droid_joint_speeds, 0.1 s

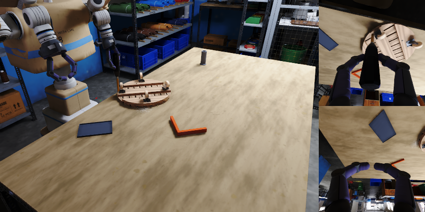R joints 136 39 -116 121 -71 5 80, 436 -271 262, 42 0 -91, 0 100 0, 8, tips 0 -13 130, 0 12 130. L joints 131 0 -113 116 -60 12 127, 357 75 193, 25 1 -97, -22 97 -5, 25, tips 0 20 145, 0 -22 146. Torso joints 452. Base. Camera 1130 -748 606, -45 73 -51, 85 52 0

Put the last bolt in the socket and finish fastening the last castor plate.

[0.00, 0.00, 0.00, 0.00, 0.00, 0.00, 0.00, 0.93, 0.000, 0.000, 0.000, 0.000, 0.000, 0.000, -0.01, 0.06, -0.02, 0.07, 0.00, -0.04, 0.00, 0.91, 0.000, 0.000, 0.000, 0.000, 0.000, 0.000, 0.000, 0.000, 0.000, 0.00]
